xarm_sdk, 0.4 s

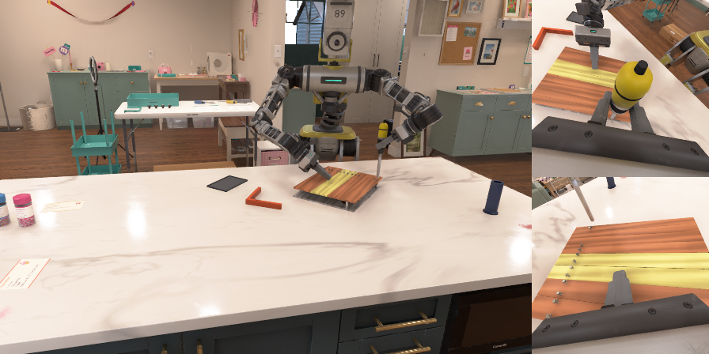R 545 -19 54, 16 80 -58, 98 -19 0, 0. L 528 171 187, -33 -69 -65, -90 43 -1, 31. Base. Camera 1980 -114 559, -94 -10 -34, -11 99 2
right.set_servo_cartesian([545.4, -19.1, 53.8, 179.9, -54.4, 79.0])
right.set_gripper_position(0)
left.set_servo_cartesian([528.1, 170.9, 186.9, -179.4, -49.7, -116.0])
left.set_gripper_position(243)
base.move(0.0, 0.0, 0.0)

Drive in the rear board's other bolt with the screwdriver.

right.set_servo_cartesian([544.8, -19.7, 51.0, 180.1, -54.1, 78.9])
right.set_gripper_position(3)
left.set_servo_cartesian([516.2, 166.7, 183.7, -179.4, -49.8, -116.0])
left.set_gripper_position(167)
base.move(-0.2, 0.0, 0.0)
